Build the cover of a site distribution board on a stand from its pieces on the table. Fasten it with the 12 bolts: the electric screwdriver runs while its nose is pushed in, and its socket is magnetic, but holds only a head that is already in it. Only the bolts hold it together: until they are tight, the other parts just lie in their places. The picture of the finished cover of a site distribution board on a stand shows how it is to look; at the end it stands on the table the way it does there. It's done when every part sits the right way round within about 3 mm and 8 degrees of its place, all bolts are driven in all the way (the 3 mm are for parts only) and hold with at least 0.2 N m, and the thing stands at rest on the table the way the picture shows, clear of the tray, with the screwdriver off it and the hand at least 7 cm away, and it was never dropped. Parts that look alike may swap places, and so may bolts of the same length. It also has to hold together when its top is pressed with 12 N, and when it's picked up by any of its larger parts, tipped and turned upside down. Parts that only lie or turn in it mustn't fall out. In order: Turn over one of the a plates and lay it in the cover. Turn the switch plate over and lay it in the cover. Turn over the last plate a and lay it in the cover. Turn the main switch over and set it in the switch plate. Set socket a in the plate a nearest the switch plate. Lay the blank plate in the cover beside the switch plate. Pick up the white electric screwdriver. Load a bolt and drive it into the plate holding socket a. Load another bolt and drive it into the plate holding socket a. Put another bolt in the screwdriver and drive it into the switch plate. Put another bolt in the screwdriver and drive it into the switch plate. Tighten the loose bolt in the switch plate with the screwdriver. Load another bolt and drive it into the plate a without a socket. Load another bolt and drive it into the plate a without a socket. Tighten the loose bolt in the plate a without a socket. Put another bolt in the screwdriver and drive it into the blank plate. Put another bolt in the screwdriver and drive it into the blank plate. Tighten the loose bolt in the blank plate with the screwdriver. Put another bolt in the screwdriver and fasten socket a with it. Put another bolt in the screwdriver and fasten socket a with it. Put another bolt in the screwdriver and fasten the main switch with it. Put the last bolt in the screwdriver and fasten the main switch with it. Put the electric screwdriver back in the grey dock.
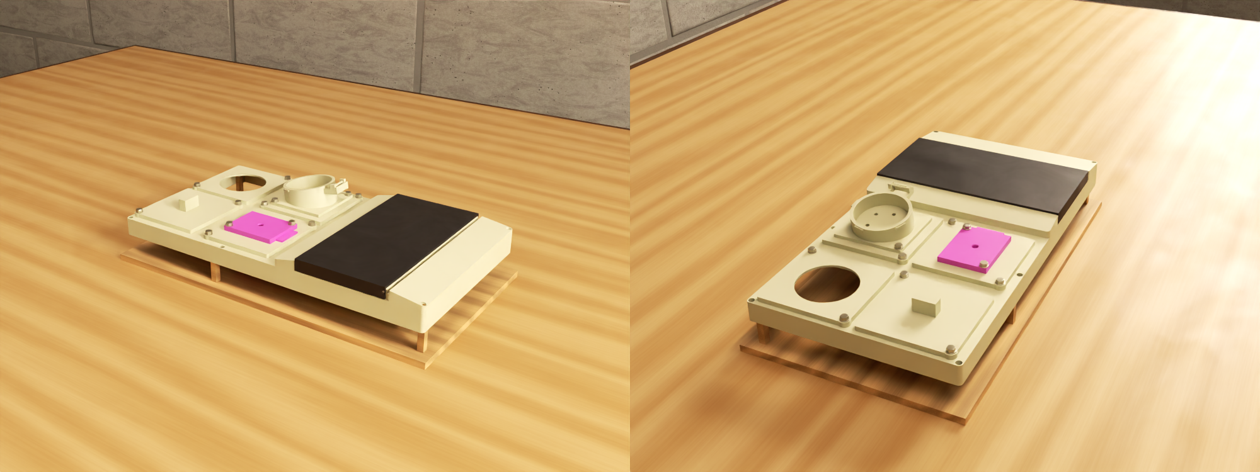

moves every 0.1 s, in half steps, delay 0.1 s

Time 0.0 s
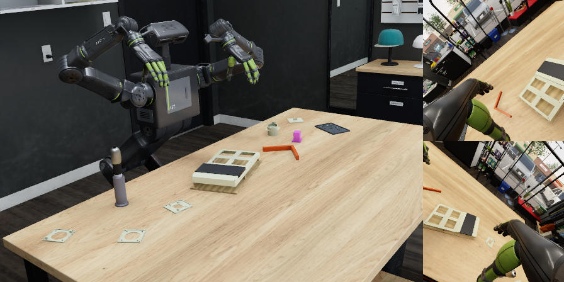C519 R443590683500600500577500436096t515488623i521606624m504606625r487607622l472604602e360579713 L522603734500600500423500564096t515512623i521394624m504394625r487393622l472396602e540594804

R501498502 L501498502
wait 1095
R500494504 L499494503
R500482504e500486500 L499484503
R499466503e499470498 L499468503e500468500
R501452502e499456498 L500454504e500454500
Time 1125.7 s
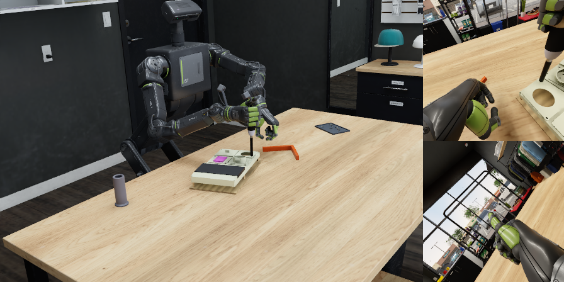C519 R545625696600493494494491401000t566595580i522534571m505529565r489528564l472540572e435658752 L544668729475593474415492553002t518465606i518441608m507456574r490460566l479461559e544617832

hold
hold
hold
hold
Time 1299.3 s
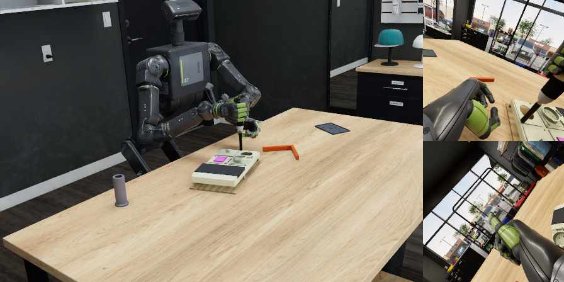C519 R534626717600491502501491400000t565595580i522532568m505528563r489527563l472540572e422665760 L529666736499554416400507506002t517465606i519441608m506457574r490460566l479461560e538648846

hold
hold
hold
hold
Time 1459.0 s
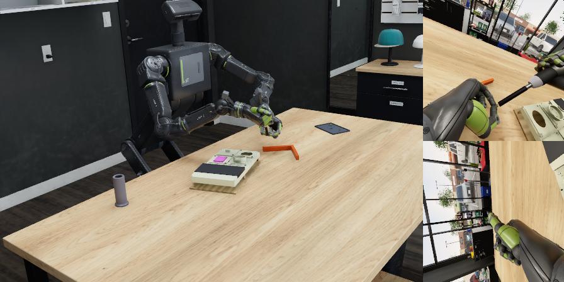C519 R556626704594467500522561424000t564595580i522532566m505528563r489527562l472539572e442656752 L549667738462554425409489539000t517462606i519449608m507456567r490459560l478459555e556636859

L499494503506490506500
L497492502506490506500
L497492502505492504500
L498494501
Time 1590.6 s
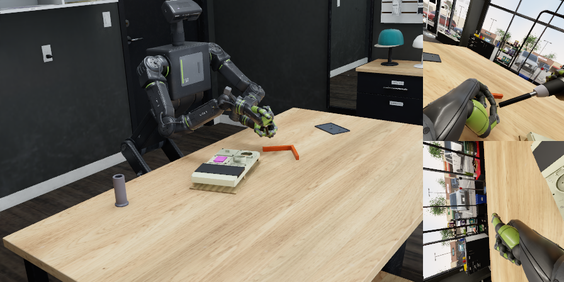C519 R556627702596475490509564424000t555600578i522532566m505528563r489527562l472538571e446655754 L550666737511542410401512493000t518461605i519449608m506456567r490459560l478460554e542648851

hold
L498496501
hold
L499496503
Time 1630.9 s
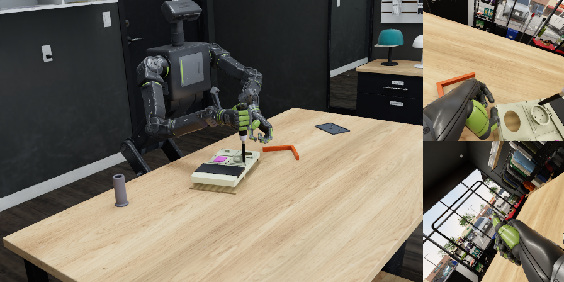C519 R535622676598491483483491402000t555600578i522532566m505528563r489527562l472538571e433654748 L537665716463567436407478530002t517465606i518441608m506456574r490460566l478461559e542623832

R502504503 L555500555507512489500i500499500
R499508503 L567504562509514488500
R499510503 L573508565510514487500e550488554
L575508569510514487500
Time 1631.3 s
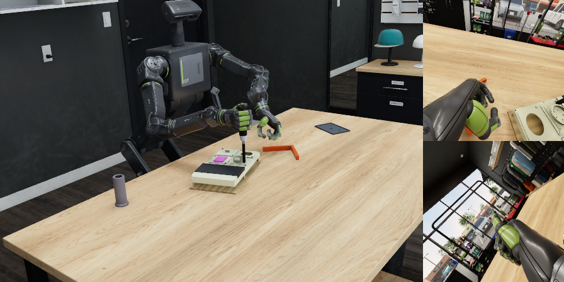C519 R535623676598491484483491402000t555600578i522532566m505528563r489527562l472538571e433654748 L550666728464574443408484536003t517466606i518439608m506456574r490460566l478461559e553622843

L575506572510514487500
R498508501 L575504572510516487500e541482559
L575502572509516485500
R500508500 L573504570509514485500
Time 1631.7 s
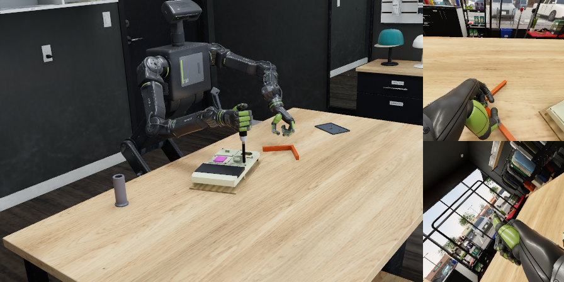C519 R535623676598491484483491402000t555600578i522532566m505528563r489527562l472538571e433654748 L567668744467582453412490546003t517466606i518439608m506456574r490460566l478461559e562618856

R500510500 L571508569512514485500
L572506568512514485500e522482547
L572504568509514485500
R496506500 L573506565509514485500
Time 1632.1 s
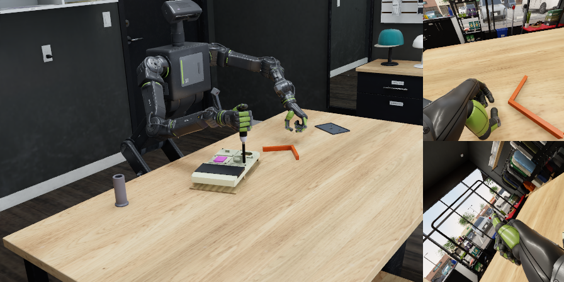C519 R536624676598492484483491402000t555600578i522532566m505528563r489527562l472538571e433654748 L583670759472589464416496554003t517466606i518439608m506456574r490460566l478461559e567615867

L573508565510514487500
R497508499 L575508564510514487500
L576510566509516485500e506492529
R498508501l500500498 L574508567511516484500
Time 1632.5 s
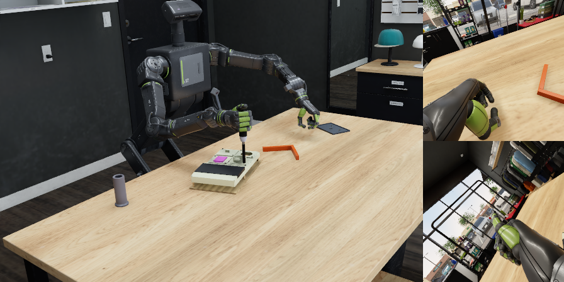C519 R535624676598492484483491402000t555600578i522532566m505528563r489527562l472538571e433654748 L597672772478593472421500562003t517466606i518439608m506456574r490460566l478461559e569615874

R499508503 L572504568511514484500
L571508569512514485500
R498508501 L574506567509514485500
L576508571509514485500
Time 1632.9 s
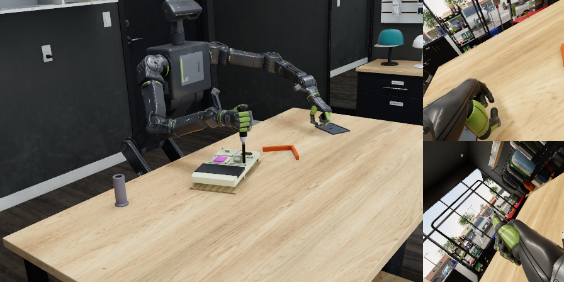C519 R536624676598492484483491402000t555600578i522532566m505528563r489527562l472538571e434654749 L616674789487598483430503571003t517466606i518439608m506456574r490460566l478461559e570615881

R498510501 L572508568509514485500
L563506560510514487500
R497510502 L548500548509512488500
R496512500 L532500532506508491500
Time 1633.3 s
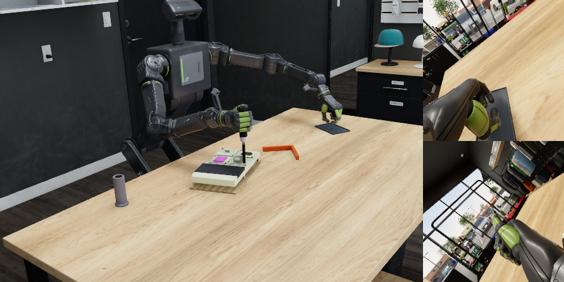C519 R536624676598492484483491402000t555600578i522532566m505528563r489527562l472538571e434654749 L632676803495599491438504579003t517466606i518439608m506456574r490460566l478461559e569616882

R497512499 L519500519
L506498506501502497500
hold
hold
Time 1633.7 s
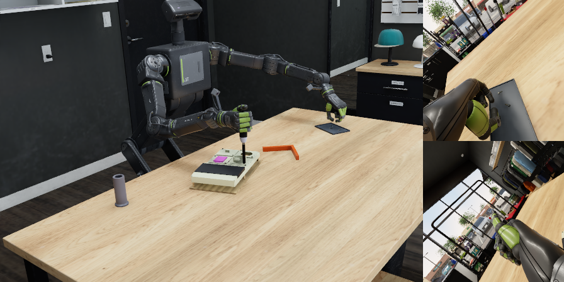C519 R536624676598492484483490402000t555600578i522532566m505528563r489527562l472538571e434654749 L635676807498600492441505580003t517466606i518439608m506456574r490460566l478461559e569617882

R497510499 L498498501
hold
hold
hold
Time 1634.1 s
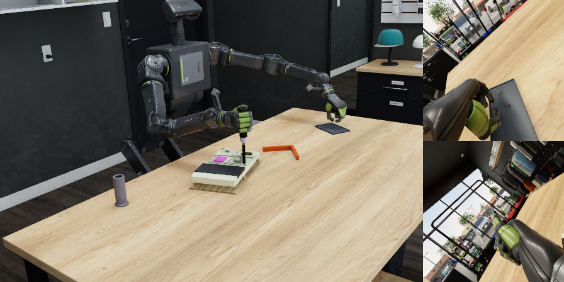C519 R536624676598492484483490402000t555600578i522532566m505528563r489527562l472538571e434654749 L635676807498600493441505580003t517466606i518439608m506456574r490460566l478461559e569617882

R496510500
hold
hold
Rt502499500
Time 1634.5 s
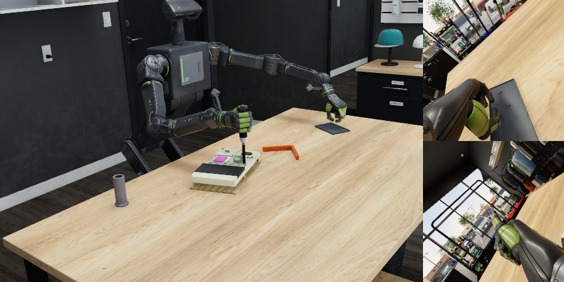C519 R536625676598492484483490402000t555600578i522532565m505528563r489527562l472538571e434654749 L635676807498600493441505580003t517466606i518439608m506456574r490460566l478461559e569617882

Rt503499500
Rt505498501r500503495l500500498
R498510501502502499500
Rt503499501e505510504
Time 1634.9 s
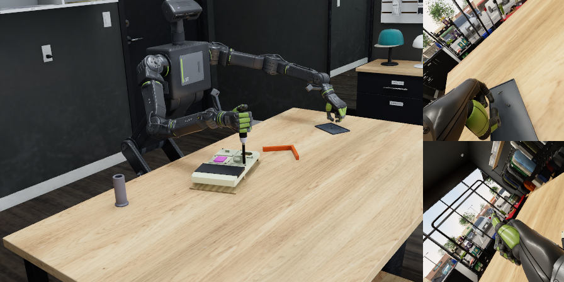C519 R536625676598492484483491402000t559598579i522532565m505528563r489527562l472538571e434654749 L635676807498600493441505580003t517466606i518439608m506456574r490460566l478461559e569617882

Le503494498
hold
R497508499t501499500
Rt503498500
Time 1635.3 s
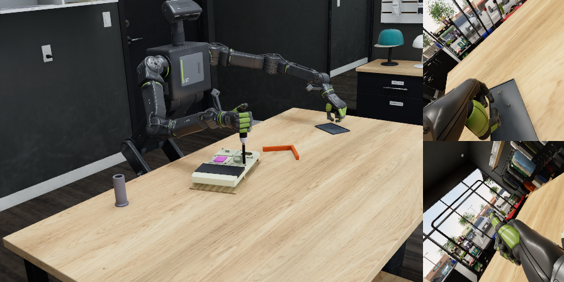C519 R536625676598492484483490402000t562597579i522532565m505528563r489527562l472538571e433654749 L635676807498600493441505580003t517466606i518439608m506456574r490460566l478461559e570616882

hold
Rt501499500
Rt496502500
Rt494503499
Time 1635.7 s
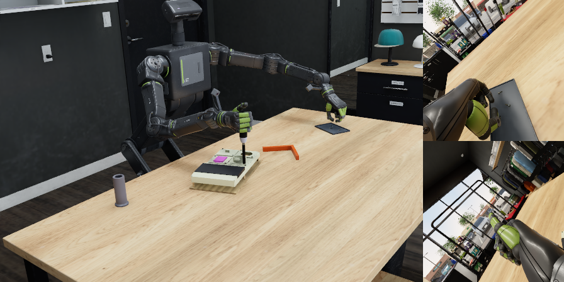C519 R536625676598492483483490402000t564596579i522532565m505528563r489527562l472538571e434654749 L635676807498600493441505580003t517466606i518439608m506456574r490460566l478461559e570616882

Rt493503499
hold
hold
Rt498501500
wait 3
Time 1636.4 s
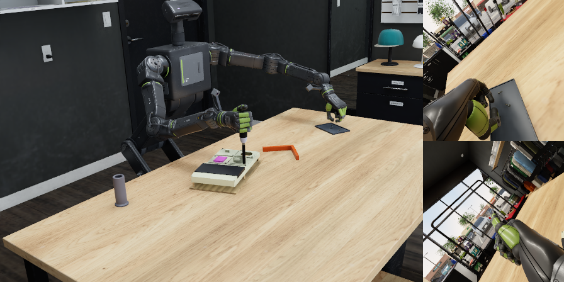C519 R536625676598492483483490402000t556599578i522532565m505528563r489527562l472538571e434654749 L635676807498600493441505580003t517466606i518439608m506456574r490460566l478461559e570616882

hold
hold
hold
hold
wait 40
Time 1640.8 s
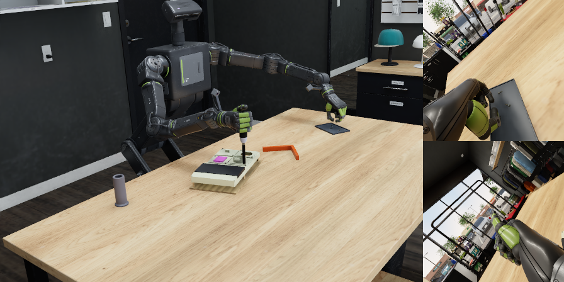C519 R536625676598492483483490402000t556599578i522532565m505528563r489527562l472538571e434654749 L635676807498600493441505580003t517466606i518439608m506456574r490460566l478461559e570616882

hold
hold
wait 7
R497508499 L497498499
R497502499 L493502497
